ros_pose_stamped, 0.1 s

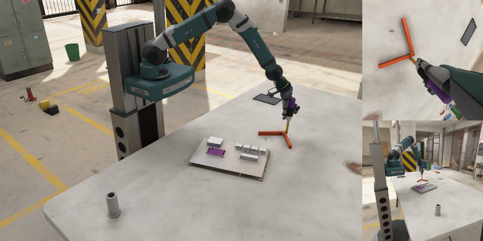R 608 376 144, 86 -5 -52, -36 66 -66, 0, tips 73 91 79, 22 54 87, 5 45 74. Base. Camera 1010 -934 815, -58 66 -48, 77 64 -4
pose: {position: {x: 0.6084, y: 0.3759, z: 0.1439}, orientation: {x: -0.350, y: 0.797, z: -0.222, w: 0.439}}
gripper: {position: 0.0000}
thumb: {thumb_x: 0.0728, thumb_y: 0.0913, thumb_z: 0.0789}
index: {index_x: 0.0221, index_y: 0.0540, index_z: 0.0868}
middle: {middle_x: 0.0050, middle_y: 0.0451, middle_z: 0.0738}
base: {forward: 0.0000, left: 0.0000, turn_left: 0.000}

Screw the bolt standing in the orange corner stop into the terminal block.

pose: {position: {x: 0.6086, y: 0.3756, z: 0.1427}, orientation: {x: -0.350, y: 0.796, z: -0.223, w: 0.440}}
thumb: {thumb_x: 0.0647, thumb_y: 0.0955, thumb_z: 0.0798}
index: {index_x: 0.0223, index_y: 0.0515, index_z: 0.0821}
middle: {middle_x: 0.0050, middle_y: 0.0466, middle_z: 0.0686}
